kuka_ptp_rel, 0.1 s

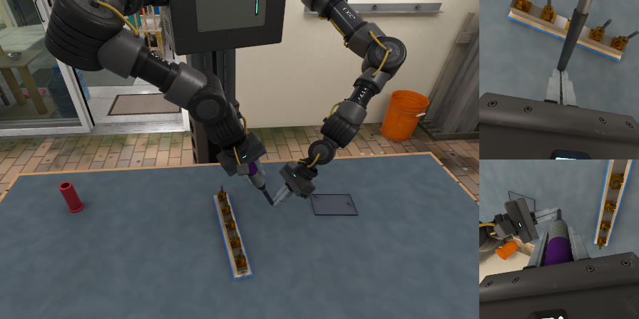R joints 91 22 -124 103 -32 -1 -15, 481 -67 238, 0 43 -90, 4 -90 -43, 31. L joints 65 19 -116 79 -18 4 -124, 480 15 98, 0 -63 -78, -100 0 0, 1. Torso joints 913. Camera 1005 -327 777, -71 29 -64, 37 93 1

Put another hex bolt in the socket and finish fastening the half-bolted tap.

R: GRIP(0.4)
L: GRIP(15.2)
